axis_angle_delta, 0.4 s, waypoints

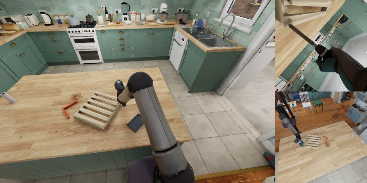R 753 174 191, 86 -51 -10, 49 86 -14, 0, tips 35 64 102, 20 38 67, 5 37 68, -9 33 63, -22 31 60. Base. Camera 22 144 808, 70 -9 -71, -13 -99 0

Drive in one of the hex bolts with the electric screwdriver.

position: 0.0 0.0 -0.5; rotation: -0.26 -0.93 -0.25 0.8; thumb: 0.0 0.1 0.0; index: 0.1 1.0 -0.9; middle: 0.0 0.8 -1.2; ring: 0.0 1.0 -1.0; little: 0.0 0.8 -1.3
base: 0.0 0.0 0.0
